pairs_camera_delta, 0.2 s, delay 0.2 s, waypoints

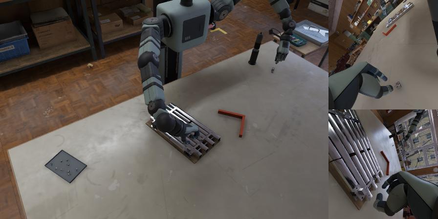R 114 133 1065, 26 80 53, 72 -53 44, 8, tips 14 25 91, 15 54 92, 6 36 63, -9 34 55. L 653 -283 1505, -11 72 68, 19 -66 73, 7, tips 13 -26 105, 13 -53 105, 6 -37 62, -8 -34 55. Base. Camera 939, 1 -70 -71

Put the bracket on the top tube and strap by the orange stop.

R: position x=+0 y=+1 z=+0 rotation rx=+0.4 ry=+0.7 rz=+0.0 grip=+1 thumb thumb_x=+0 thumb_y=-1 thumb_z=+0 index index_x=+0 index_y=-1 index_z=+0 middle middle_x=+0 middle_y=+0 middle_z=+0 ring ring_x=+0 ring_y=+0 ring_z=+0 | L: position x=-1 y=+13 z=+12 rotation rx=-1.5 ry=+3.2 rz=-3.1 grip=-1 thumb thumb_x=+0 thumb_y=-1 thumb_z=-1 index index_x=+0 index_y=+0 index_z=+0 middle middle_x=+0 middle_y=+0 middle_z=+0 ring ring_x=+0 ring_y=+0 ring_z=+0 | base forward=+0 left=-1 turn_left=+0.0
